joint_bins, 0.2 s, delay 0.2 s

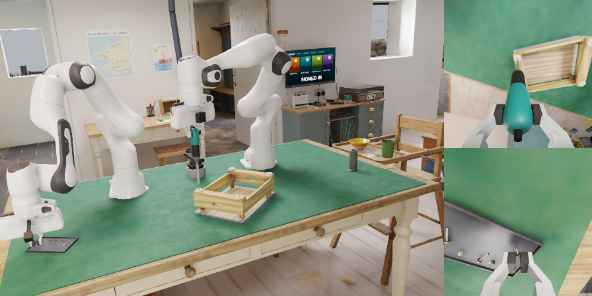R joints -56 29 7 131 -10 20 -38, 406 -746 27, 0 0 -100, -6 -100 0, 6. L joints -8 33 74 100 -33 73 -82, 432 -136 333, 0 0 -100, -40 92 0, 35. Camera 1746 -580 650, -89 37 -27, 40 91 -6

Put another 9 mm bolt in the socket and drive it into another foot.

132 127 126 130 132 127 139 0 128 128 128 128 128 128 128 79
